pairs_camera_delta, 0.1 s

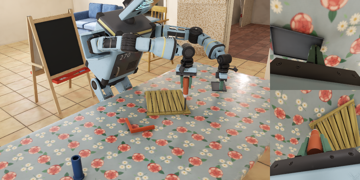R 291 -24 1515, 4 90 43, -96 -7 25, 34. L 593 -14 1833, 3 90 43, -17 43 -89, 3. Base. Camera 810, -4 -90 -43

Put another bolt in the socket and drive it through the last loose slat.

R: position x=+0 y=+5 z=+2 rotation rx=+0.1 ry=+0.0 rz=+0.0 grip=-34 | L: position x=-2 y=-8 z=-6 rotation rx=+0.0 ry=+0.9 rz=+0.4 grip=+3
